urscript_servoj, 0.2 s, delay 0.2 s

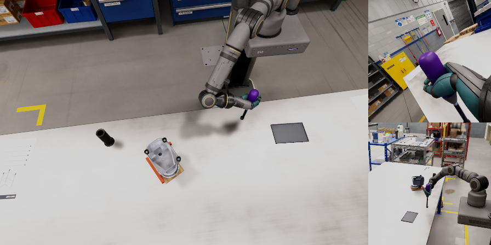R joints 42 77 1 55 55 108 -58, 432 -127 153, -54 81 -23, 83 55 -3, 0, tips 12 37 102, 18 48 103, 3 38 103. Torso joints 581. Base. Camera 897 -441 870, -46 0 -89, 8 100 -4
servoj([0.7260, 1.3375, 0.0096, 0.9661, 0.9569, 1.8802, -1.0182])
rq_move(255)
set_thumb([0.012, 0.037, 0.102])
set_index([0.018, 0.048, 0.103])
set_middle([0.003, 0.038, 0.103])
set_torso([0.581])
set_base([0.000, 0.000, 0.0000])

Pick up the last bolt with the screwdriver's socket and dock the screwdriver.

servoj([0.7487, 1.2746, 0.0152, 1.0938, 1.0068, 1.7904, -1.0374])
set_thumb([0.011, 0.041, 0.101])
set_index([0.017, 0.047, 0.103])
set_middle([0.003, 0.036, 0.102])
set_base([0.000, 0.000, -0.0001])
